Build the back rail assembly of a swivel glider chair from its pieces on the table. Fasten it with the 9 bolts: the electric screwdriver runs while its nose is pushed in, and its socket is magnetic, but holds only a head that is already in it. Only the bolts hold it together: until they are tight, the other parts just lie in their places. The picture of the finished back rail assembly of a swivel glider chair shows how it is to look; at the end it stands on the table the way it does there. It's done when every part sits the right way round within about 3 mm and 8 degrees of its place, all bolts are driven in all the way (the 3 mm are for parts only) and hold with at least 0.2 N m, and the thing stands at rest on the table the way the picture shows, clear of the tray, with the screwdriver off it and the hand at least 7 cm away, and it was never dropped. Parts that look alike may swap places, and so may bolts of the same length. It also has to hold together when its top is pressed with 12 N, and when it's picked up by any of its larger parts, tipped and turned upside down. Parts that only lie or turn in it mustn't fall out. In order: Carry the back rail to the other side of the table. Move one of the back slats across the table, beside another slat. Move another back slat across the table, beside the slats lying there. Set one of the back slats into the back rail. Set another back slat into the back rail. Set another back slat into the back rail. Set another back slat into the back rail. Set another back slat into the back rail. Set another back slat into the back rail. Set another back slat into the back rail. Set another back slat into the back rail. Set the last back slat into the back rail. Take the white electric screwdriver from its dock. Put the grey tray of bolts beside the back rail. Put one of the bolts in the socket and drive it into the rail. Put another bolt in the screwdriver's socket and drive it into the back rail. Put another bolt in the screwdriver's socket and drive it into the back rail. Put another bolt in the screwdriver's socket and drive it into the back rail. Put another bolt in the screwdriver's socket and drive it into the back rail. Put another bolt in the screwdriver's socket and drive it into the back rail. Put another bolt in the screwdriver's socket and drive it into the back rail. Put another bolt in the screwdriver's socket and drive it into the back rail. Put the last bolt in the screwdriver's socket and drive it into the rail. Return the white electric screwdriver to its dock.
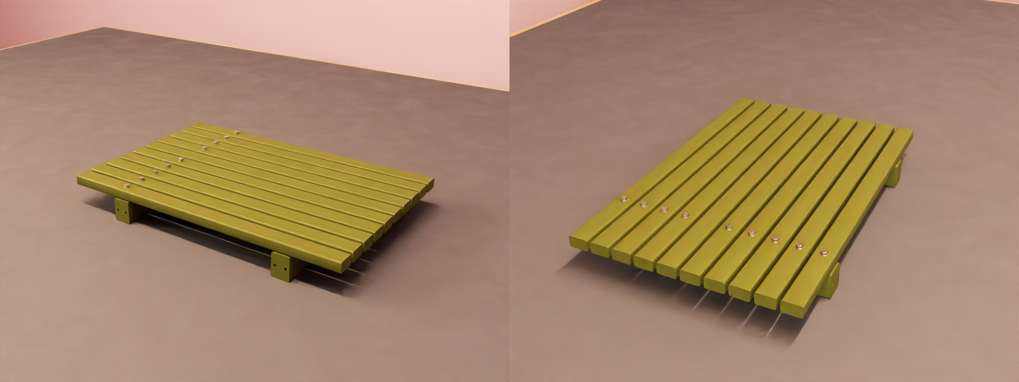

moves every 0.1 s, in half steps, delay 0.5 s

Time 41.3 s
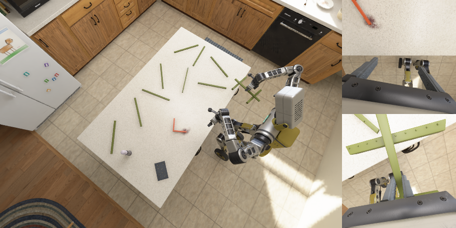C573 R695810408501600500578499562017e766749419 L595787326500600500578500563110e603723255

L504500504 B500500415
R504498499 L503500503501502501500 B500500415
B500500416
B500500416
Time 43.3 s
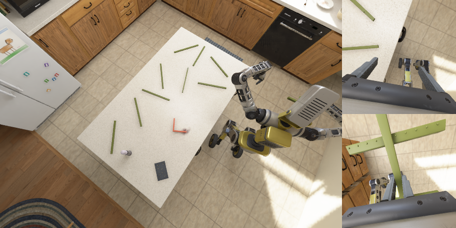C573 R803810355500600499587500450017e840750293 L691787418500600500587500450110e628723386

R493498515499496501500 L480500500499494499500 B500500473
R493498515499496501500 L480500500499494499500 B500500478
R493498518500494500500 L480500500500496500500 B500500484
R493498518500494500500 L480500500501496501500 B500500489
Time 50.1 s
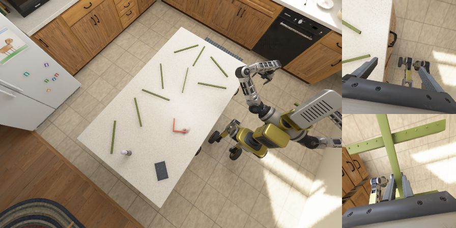C573 R810810341500600499578500438017e834745274 L708787420500600500579500438110e638728401

L432536516506440500500
L432538516506442500500
L432538516506442500500e482670490
Re500500500 L433540515506442503500e495644477
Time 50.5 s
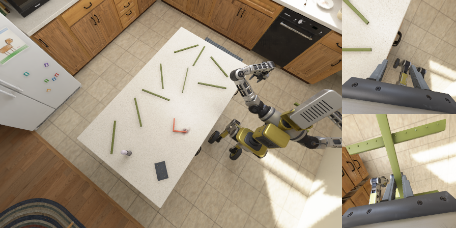C573 R810810341500600500578500438017e834745274 L698792422501600502593500464060e631735399

L429540513504440504500e489590463
L431538512507440504500e481548457
L431542512506440506500e475528457
L429538513506440506500e475512457
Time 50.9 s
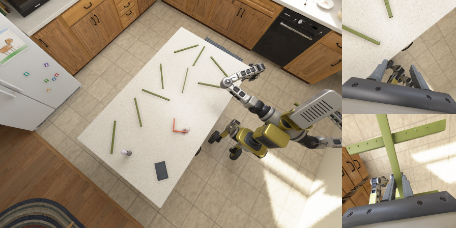C573 R810810341500600500578500438017e834746274 L682801426500600508599499513060e619770396

L428536512506440506500e474502456
L429534510504442507500e475492460
L432532510503444506500e479488467
L439530509503448506500
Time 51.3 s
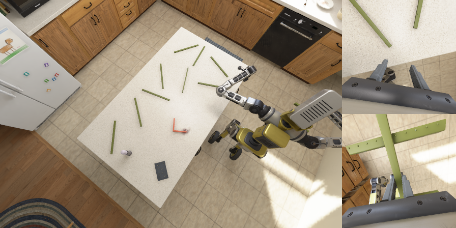C573 R810810341500600499578500438017e834746274 L667810429494599510583500556060e616785387

L448528506503452506500
L457524505501460504500e496506484
L467522504501470504500
L482522501501484501500
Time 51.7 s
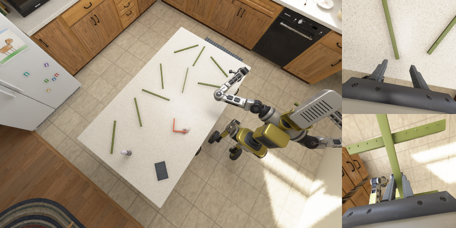C573 R810810341500600500578500438017e834746274 L653816431486599508555501583060e611785380

L493520501
L499510501
hold
L501500499501500501500
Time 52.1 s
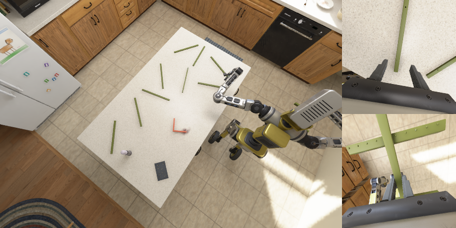C573 R810810341500600500578500438017e834745274 L642823432481598504522501598060e609785374

hold
L500500500
hold
hold
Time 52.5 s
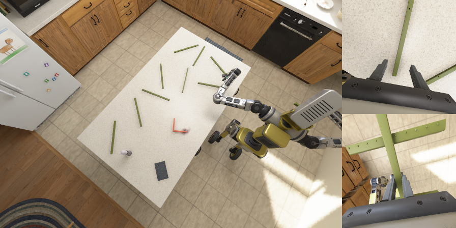C573 R810810341500600499578500438017e834745274 L641826432481598504520500598060e609786373

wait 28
L496512501500500500476
L490532501
L484548501
L483554503
L484552501500500500500e496502490
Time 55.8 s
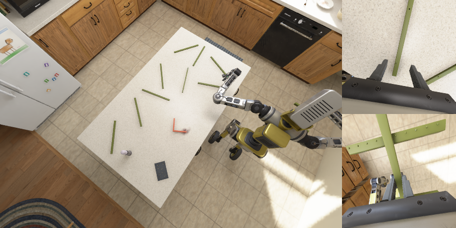C573 R810810341500600499578500438017e834745274 L641825432480598504520500598060e609786374

L490546501
L496534501
L497526500
L500518500
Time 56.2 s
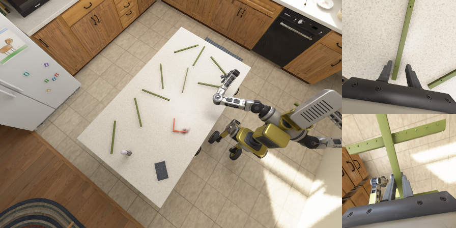C573 R810810341500600500578500438017e834745274 L639832432480598504519500598036e609787372

hold
L500500500
L500500500500500500464
hold
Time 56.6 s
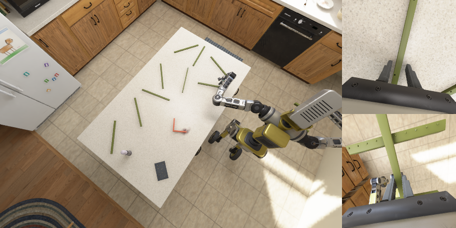C573 R810810341500600500578500438017e834746274 L637842433480598504519500598036e608788370

hold
hold
hold
hold
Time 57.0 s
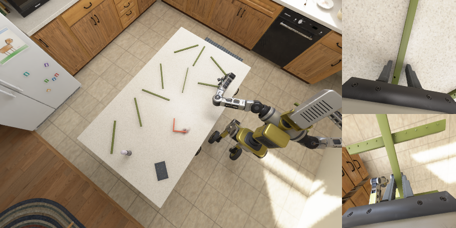C573 R810810341500600500578500438017e834746274 L637844433480598504519500598036e609789370

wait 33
L500488500
L500466497
L501450496
L501446499
L501454501
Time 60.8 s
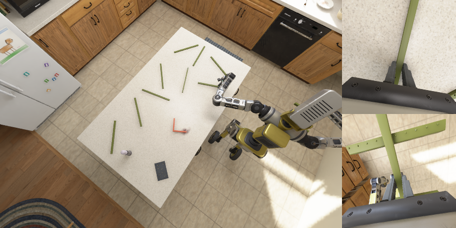C573 R810810341500600500578500438017e834746274 L637844433480598504519500598017e609789370

L500466500
L499478499
L499490501
hold
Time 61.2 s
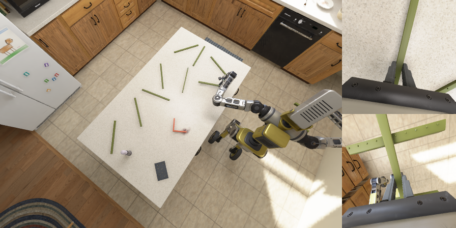C573 R810810341500600499578500438017e834746274 L637835432480598504519500598017e608788370

L500500500
hold
hold
hold
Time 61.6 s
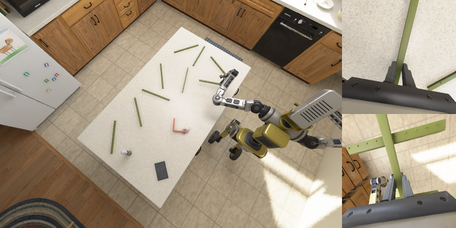C573 R810810341500600500578500438017e834746274 L637829432480598504520500598017e609788371

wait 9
R496498507
R481498524
R468498542
R462498556
R459496562e488482576
R460498559
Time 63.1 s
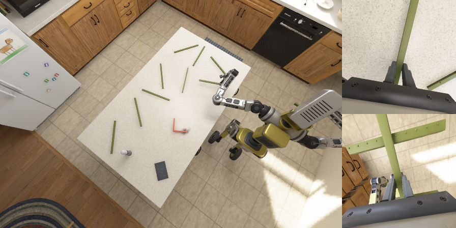C573 R810810342500600500578500438017e834745275 L637829432480598504519500598017e609788371

R462498550
R465498542
R471496534
R478498524
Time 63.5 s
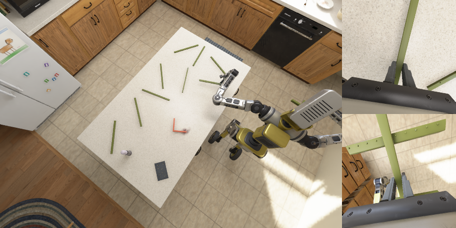C573 R803810351500600499578500438017e833744285 L637829432480598504519500598017e609788371

R487498515
R493498507
hold
hold
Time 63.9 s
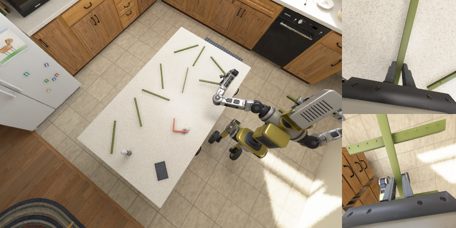C573 R794810363500600499578500438017e829742301 L637829433480598504519500598017e609788371

hold
hold
B506500500
B519500500
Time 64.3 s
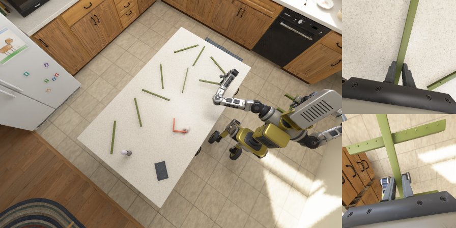C573 R792810365500600499578500438017e828741304 L637829432480598504519500598017e609788371

B535500501
R501502504 L500502503 B547500501
L499500501499498501500 B554500501
L499500499 B555500501
B550500502
B541500501
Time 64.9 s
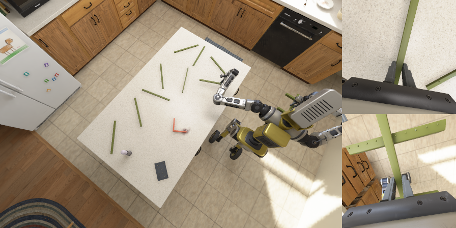C573 R794809367500600500578500438017e830741306 L639829435481598504519500598017e611788373

B527500501
L500498500 B512500500
R499496496 B504500500
L499498499503500500500 B508500500
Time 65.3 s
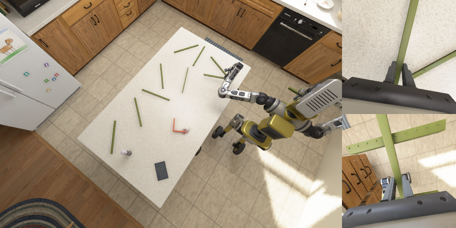C573 R808810385500600499578500438017e844742325 L652829452480598503518501598017e624788391

L501500501 B518500500
R503500503 B527500500
B535500500
B542500501
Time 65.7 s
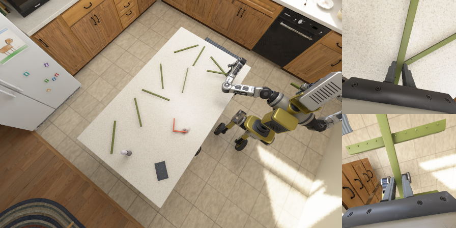C573 R816810396500600499579500438017e852742335 L660829463480598503518501598017e632787401

B548500501
B554500500
B559500500
B562500501
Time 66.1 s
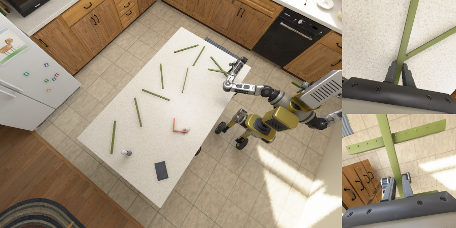C573 R820810401500600500579500438017e856742340 L664829468480598504518500598017e636788406

L499500499 B565500501
B568500500
L501500501 B570500500
B570500501
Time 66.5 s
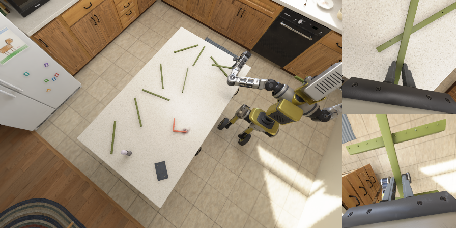C573 R835810420500600500579500438017e873742362 L678829487480598504518500598017e653788428

R499498501 L499500499 B569500501
B568500501
R500498497 L500500500 B566500500
B563500500
